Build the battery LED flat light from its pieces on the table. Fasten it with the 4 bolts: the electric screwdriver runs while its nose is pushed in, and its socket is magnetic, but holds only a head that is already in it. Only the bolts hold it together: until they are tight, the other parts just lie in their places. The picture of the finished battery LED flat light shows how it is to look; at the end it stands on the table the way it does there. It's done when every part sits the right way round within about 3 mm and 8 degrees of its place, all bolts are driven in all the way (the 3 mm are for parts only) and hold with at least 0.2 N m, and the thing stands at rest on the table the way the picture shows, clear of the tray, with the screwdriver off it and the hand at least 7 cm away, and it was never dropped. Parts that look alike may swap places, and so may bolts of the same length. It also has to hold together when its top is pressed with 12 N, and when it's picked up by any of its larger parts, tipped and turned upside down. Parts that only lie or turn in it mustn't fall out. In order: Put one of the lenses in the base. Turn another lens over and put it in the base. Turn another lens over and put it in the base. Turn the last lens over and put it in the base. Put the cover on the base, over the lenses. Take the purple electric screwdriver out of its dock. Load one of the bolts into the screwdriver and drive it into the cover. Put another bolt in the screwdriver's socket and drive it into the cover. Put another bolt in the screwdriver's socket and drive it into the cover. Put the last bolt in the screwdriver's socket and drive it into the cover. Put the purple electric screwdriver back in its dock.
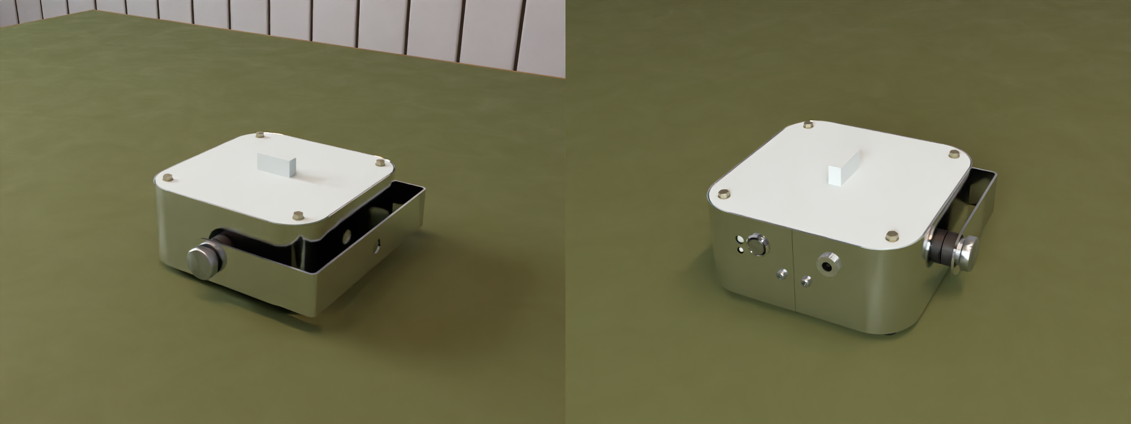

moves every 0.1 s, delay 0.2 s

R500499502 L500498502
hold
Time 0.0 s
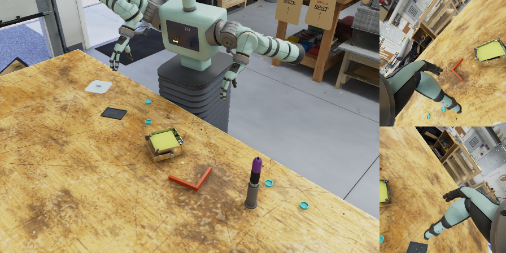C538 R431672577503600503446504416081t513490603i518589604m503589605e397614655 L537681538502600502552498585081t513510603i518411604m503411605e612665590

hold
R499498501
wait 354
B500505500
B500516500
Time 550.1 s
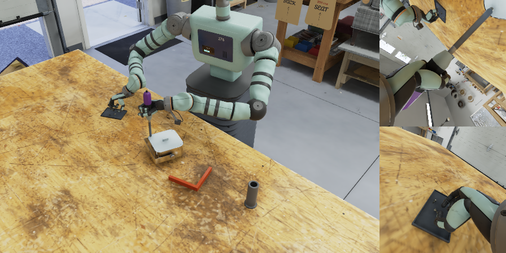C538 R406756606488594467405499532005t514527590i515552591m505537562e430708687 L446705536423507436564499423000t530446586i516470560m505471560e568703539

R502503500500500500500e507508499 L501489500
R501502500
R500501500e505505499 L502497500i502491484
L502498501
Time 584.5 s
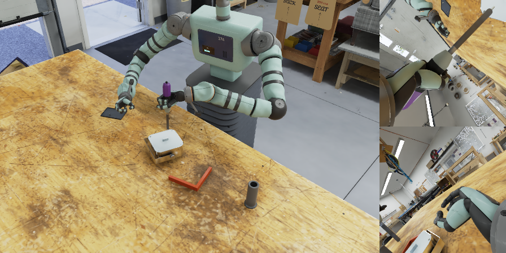C538 R433722567569503428428488431005t515527590i515552592m505537563e433712686 L469692527429507430570501429000t530446586i517470560m505472559e589698534

R492495510512491517500 L513515494
R492496510510493514500 L505515498i501491484
R494498508506496509500 L502511500
L501506501
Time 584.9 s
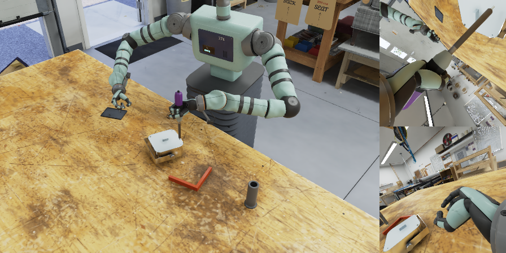C538 R430722571572536441442484420005t515527590i515552592m505537563e420690686 L480699521430507429571498430000t530446586i517470560m505472559e600697535

R501498501501499501500
hold
L502498501m500491489
hold
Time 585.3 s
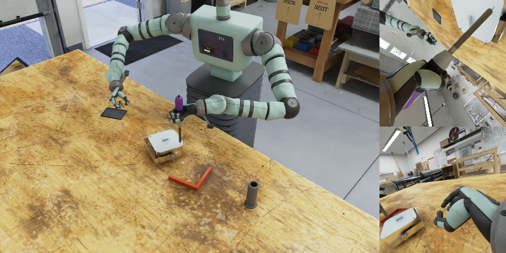C538 R428723573571545446447484417005t515527590i515552592m505537563e417683686 L480703521430507429571498430000t530446586i516470560m505471559e600699537

L501498501
hold
hold
hold
hold
Lm499491489
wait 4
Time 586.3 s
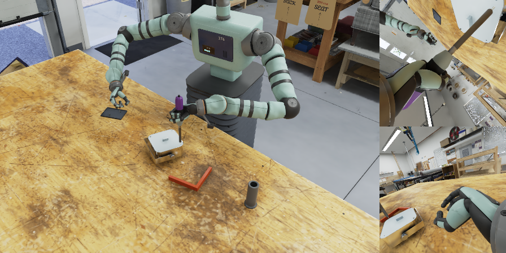C538 R428723573571545446447484417005t515527590i515552592m505537563e417683686 L480703521430507429571498430000t530446586i516470560m504471559e600699537

Lm500491489
hold
Lm501491489
Li502491484
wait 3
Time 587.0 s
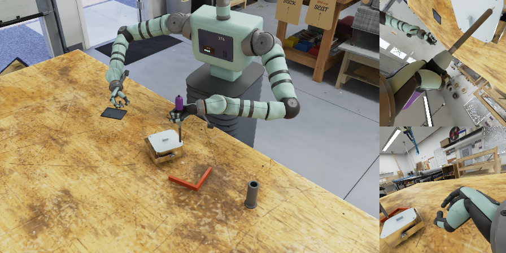C538 R428723573571545446447484417005t515527590i515552592m505537563e417683686 L480703521430507429571498430000t530446586i517470560m505471559e600699537

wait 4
L502499503
L503502505
L503502505
hold
hold
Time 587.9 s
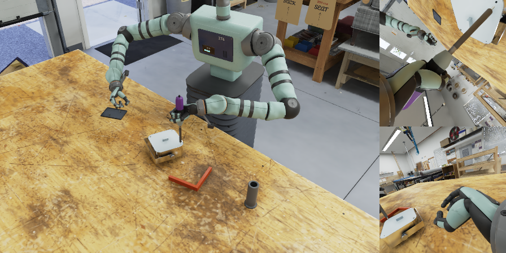C538 R428723573571545446447484417005t515527590i515552592m505537563e417683686 L480704522430507429571498430000t530446586i517470560m505472559e601700537

L501498501
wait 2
L501499501
L501500502m499491489
L501501502
L501501501
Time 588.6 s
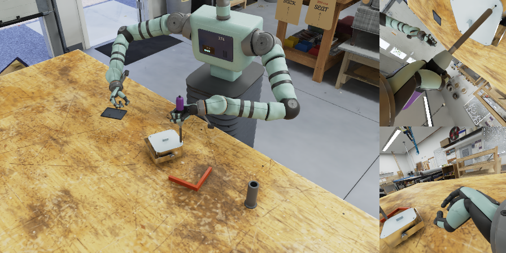C538 R428723573571545446447484417005t515527590i515552592m505537563e417683686 L480704523430507429571498430000t530446586i517470560m505472559e601701538

L501501501
L501501500
hold
Lm501491489
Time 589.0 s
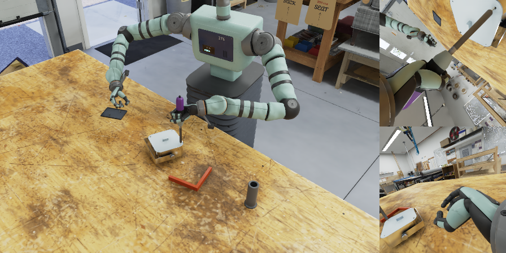C538 R428723573571545446447484417005t515527590i515552592m505537563e417683686 L480705523430507429571498430000t530446586i517470560m504471559e601701538

hold
hold
hold
Li501491483
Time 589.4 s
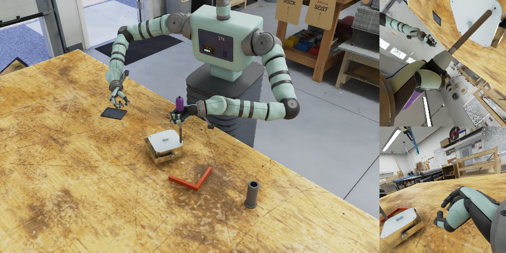C538 R428723573571545446447484417005t515527590i515552592m505537563e417683686 L480705523430508429571498430000t530446586i517470560m505472559e601701538

hold
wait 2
L502498501
L502497500
L501497500
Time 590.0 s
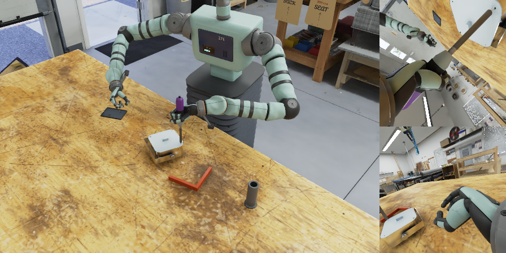C538 R428723573571545446447484417005t515527590i515552592m505537563e417683686 L480705523430508429571498430000t530446586i516470560m505472559e601701538

L501496500
hold
L501498501
L501499501
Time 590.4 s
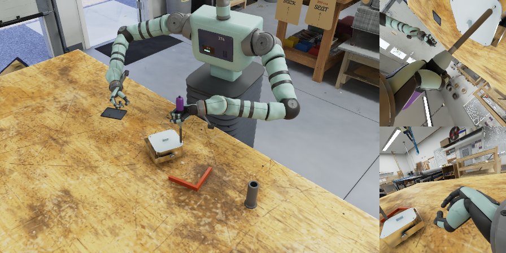C538 R428723573571545446447484417005t515527590i515552592m505537563e417683686 L480704522430507429571498430000t530446586i516470560m505472559e601701538

L501500501
L502501500
L502501500
hold
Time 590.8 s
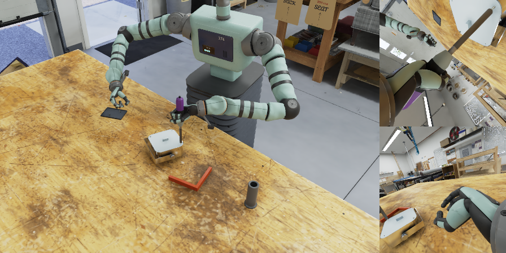C538 R428723573571545446447484417005t515527590i515552592m505537563e417683686 L480705522430507429571498430000t530446586i516470560m505472559e601701538

hold
hold
Lm500491489
hold
hold
hold
Li502491484
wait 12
Lm499491489
hold
hold
hold
Lm500491489
hold
hold
hold
hold
Lm501491489
hold
hold
hold
Li501491483
